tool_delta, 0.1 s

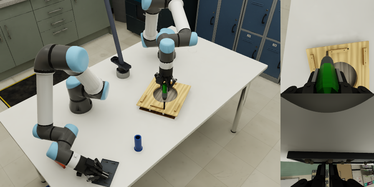R -219 1176 753, 81 57 -13, 16 0 99, 6. L 115 981 1196, -1 100 -1, -85 0 52, 30. Camera 1202, -2 65 76, 100 3 0

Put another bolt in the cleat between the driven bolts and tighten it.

R501500501500500500494 L500500503500500500488
